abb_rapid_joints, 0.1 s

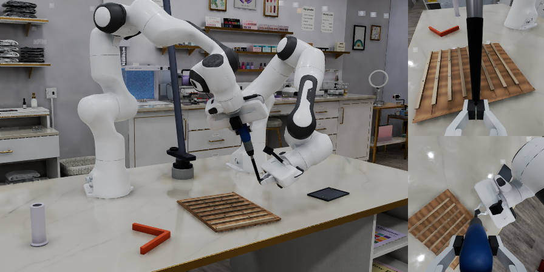R joints 22 -4 9 135 47 47 -135, 470 -36 284, -12 55 -83, 75 60 29, 34. L joints -19 39 42 125 58 46 37, 495 39 96, -31 -83 -46, -94 35 0, 2. Camera 1574 -923 509, -82 54 -17, 55 84 1
T_ROB_R: MoveAbsJ [21.7,-4.2,9.1,135.0,46.7,47.4,-134.8], vmax, fine, tool0;
T_ROB_R: g_MoveTo 34.2;
T_ROB_L: MoveAbsJ [-19.4,38.7,42.0,125.2,57.6,46.0,37.2], vmax, fine, tool0;
T_ROB_L: g_MoveTo 1.9;

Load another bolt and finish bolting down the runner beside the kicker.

T_ROB_R: MoveAbsJ [21.7,-4.2,9.2,135.0,46.6,47.2,-134.7], vmax, fine, tool0;
T_ROB_R: g_MoveTo 0.4;
T_ROB_L: g_MoveTo 19.9;
